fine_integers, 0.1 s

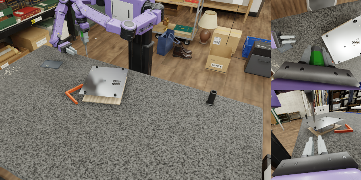R 426 -228 119, -2 99 -14, 100 2 3, 17. L 424 -87 270, -1 -1 -100, 18 98 -1, 33. Base. Camera 1252 940 919, -62 -45 -65, -60 80 1
42609,-22837,11895,-12801,-13430,-11464,1675,42373,-8656,27024,-2804,-31182,107,3330,0,0,0

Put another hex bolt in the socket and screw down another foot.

44710,-25233,11871,-12221,-16430,-10541,1460,42077,-3386,26300,-2789,-31104,0,2320,-14,1,0
